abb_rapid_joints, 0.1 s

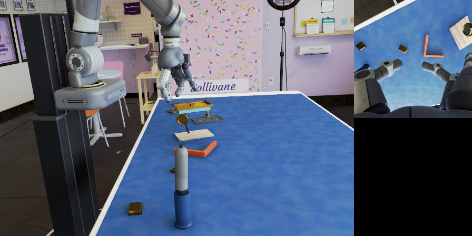R joints 3 10 -16 120 -13 60 -114, 464 -129 249, -2 0 -100, 22 98 -1, 46, tips 0 -38 163, 30 125 157, 0 31 160, -30 122 159. Torso joints 746. Base. Camera 780 -1210 504, -26 92 -28, 96 26 -6
MoveAbsJ [2.9,9.9,-15.7,120.3,-13.5,60.2,-113.9], vmax, fine, tool0;
g_MoveTo 45.7;
Set_thumb [0.0,-38.0,162.9];
Set_index [30.3,124.6,156.7];
Set_middle [0.0,31.0,160.0];
Set_ring [-30.3,122.1,159.4];
Set_torso [746.1];
Set_base [0.0,0.0,0.0];

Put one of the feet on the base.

MoveAbsJ [-1.2,6.7,-13.1,125.1,-14.1,58.0,-107.4], vmax, fine, tool0;
g_MoveTo 32.3;
Set_thumb [0.0,-33.0,164.9];
Set_index [30.3,119.6,161.7];
Set_middle [0.0,19.0,156.0];
Set_ring [-30.3,121.1,160.4];
